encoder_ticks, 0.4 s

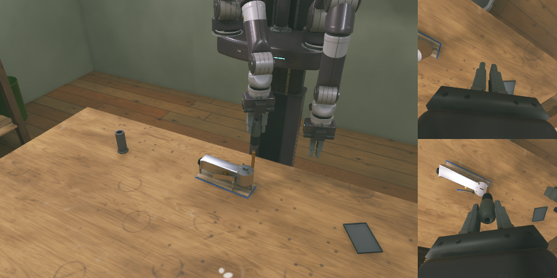R joints -38 43 34 62 0 41 5, 438 104 265, 0 0 -100, -54 84 0, 34. L joints 19 37 45 95 -3 3 3, 353 290 172, 0 0 -100, -32 95 0, 13. Torso joints 886. Base. Camera 1332 421 861, -72 -40 -56, -48 88 -1
1618,2532,2433,2755,2044,2519,2109,34,2262,2466,2557,3131,2017,2084,2081,13,886,0,0,2048

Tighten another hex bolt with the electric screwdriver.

1618,2540,2421,2742,2042,2536,2110,0,2262,2466,2558,3132,2016,2083,2082,13,886,0,0,2048
